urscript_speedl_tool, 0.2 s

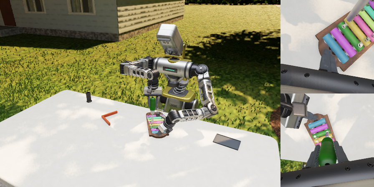R 69 639 1169, 0 100 0, -100 0 7, 36. L 108 805 1087, -37 84 38, 72 0 69, 0. Base. Camera 835, -1 43 90, 100 2 0

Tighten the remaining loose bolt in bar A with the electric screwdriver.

speedl(in_tool([-0.007, -0.012, 0.001, 0.00, 0.00, 0.02]), a=5) # right
rq_move(195) # right
speedl(in_tool([0.000, 0.000, 0.000, 0.00, 0.00, 0.00]), a=5) # left
rq_move(255) # left
set_base([0.000, 0.000, 0.00])
